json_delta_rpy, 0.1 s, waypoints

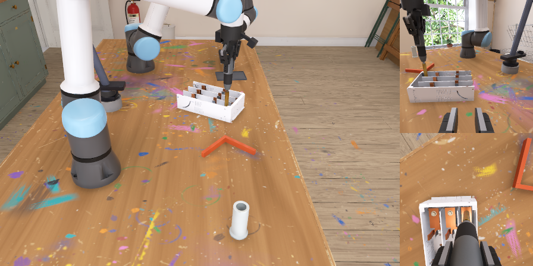R 488 -84 984, -1 1 -100, -50 -87 0, 32. L 504 323 944, -49 -84 -24, -87 50 0, 20. Camera 396 -1185 1437, -1 83 -56, 100 1 0

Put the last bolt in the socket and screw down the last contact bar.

{"right": {"position": {"x": -1.3, "y": -0.1, "z": -5.1}, "rotation": {"roll": 0.7, "pitch": 0.3, "yaw": -0.1}, "grip": 0.26}, "left": {"position": {"x": 0.2, "y": -1.2, "z": -0.4}, "rotation": {"roll": 0.1, "pitch": -0.3, "yaw": -0.2}}}
